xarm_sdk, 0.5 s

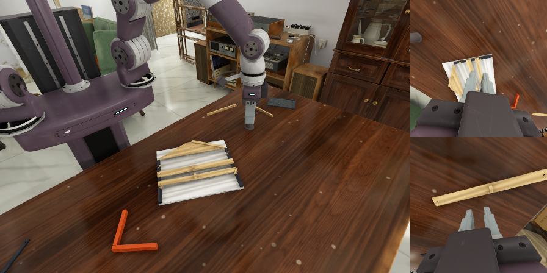R 529 -444 836, 0 1 -100, 63 -77 -1, 25. L 447 367 1026, 2 0 -100, 65 -76 1, 15. Base. Camera 815 -94 1423, -62 47 -63, 64 77 -5
right.set_servo_cartesian([529.1, -444.5, 835.6, -179.7, -0.4, 39.3])
right.set_gripper_position(226)
left.set_servo_cartesian([447.4, 366.9, 1026.1, 179.5, -0.9, 40.3])
left.set_gripper_position(134)
base.move(0.0, 0.0, 0.0)

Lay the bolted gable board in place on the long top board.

right.set_servo_cartesian([528.5, -443.7, 836.5, -179.8, -0.4, 39.3])
left.set_servo_cartesian([446.7, 368.0, 1026.1, 179.4, -0.8, 40.3])
base.move(25.4, -39.4, 3.0)
